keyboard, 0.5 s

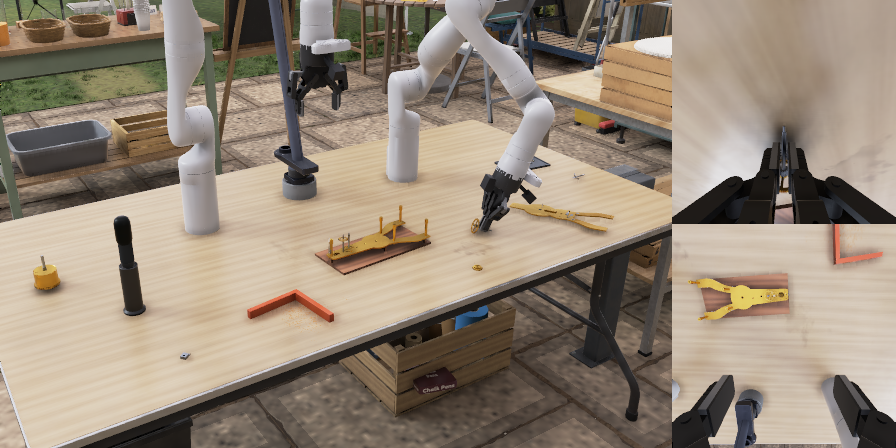R -45 502 1641, 0 100 0, -85 0 -52, 85. L 386 846 1752, -36 93 -6, 16 0 -99, 7. Camera 876, 0 44 90, 100 1 0

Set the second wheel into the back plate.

L> r5 x6
